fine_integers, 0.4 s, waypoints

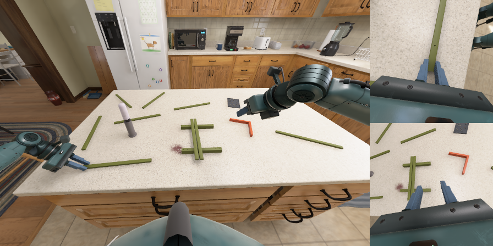R 492 -249 263, 63 11 -77, 18 -98 0, 45. L 448 443 18, 5 -56 -83, -100 -8 0, 17. Base. Head -2 39. Camera 115 -3 524, 78 -3 -63, -4 -100 0
49153,-24873,26348,-28880,-2585,-10480,4542,44849,44311,1807,19726,-18121,6002,1655,0,0,0,-371,6780

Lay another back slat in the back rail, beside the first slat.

49134,-24885,26322,-28882,-2584,-10478,4542,44639,44182,16957,19720,-18113,6017,873,-6,-10,-1,-371,6781
